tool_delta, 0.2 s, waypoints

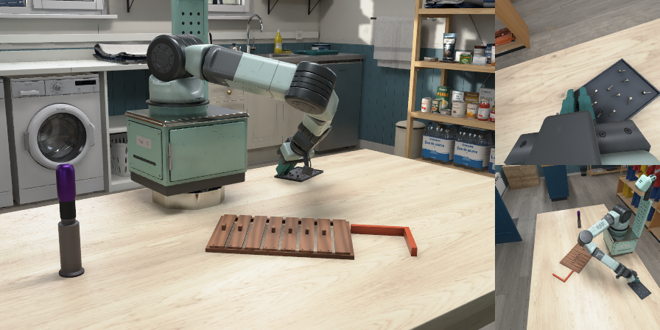R 114 459 1822, -35 71 61, 87 0 50, 11. Camera 1243, 0 24 97, 100 -1 0

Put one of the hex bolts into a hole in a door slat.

R497501503500500500500
